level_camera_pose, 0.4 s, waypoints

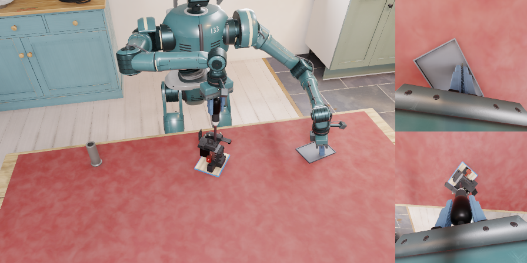R 58 736 921, 0 100 -1, -89 0 -45, 34. L 530 1011 961, 25 97 -7, -25 0 -97, 3. Base. Camera 1029, -1 68 74, 100 1 0
R514684480500600499411500455034 L633753490525597493475500403003 B500500500

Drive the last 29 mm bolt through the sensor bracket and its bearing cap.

R515685480500600499411500455000 L633753490525597493475500403006
